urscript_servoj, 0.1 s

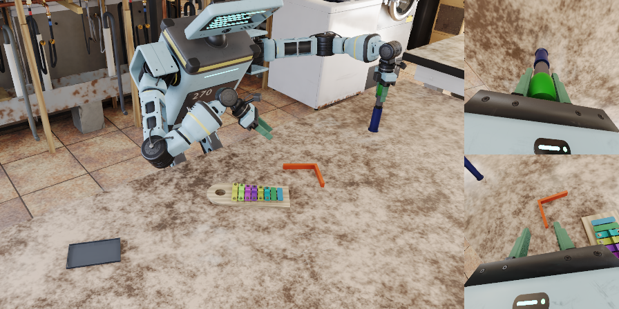R joints 83 28 -51 130 -135 80 29, 484 -11 153, 50 58 -64, 75 -66 0, 48. L joints 130 66 -89 63 88 -99 57, 542 592 163, 1 1 -100, 87 -50 0, 37. Torso joints 328. Base. Camera 1486 -996 915, -66 54 -53, 62 79 3
servoj([1.4545, 0.4866, -0.8862, 2.2664, -2.3548, 1.4047, 0.5099]) # right
rq_move(145) # right
servoj([2.2725, 1.1491, -1.5457, 1.0981, 1.5425, -1.7251, 0.9937]) # left
rq_move(169) # left
set_torso([0.328])
set_base([0.000, 0.000, 0.0000])

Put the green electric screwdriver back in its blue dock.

servoj([2.2698, 1.1504, -1.5458, 1.1012, 1.5440, -1.7230, 0.9958]) # left
rq_move(116) # left
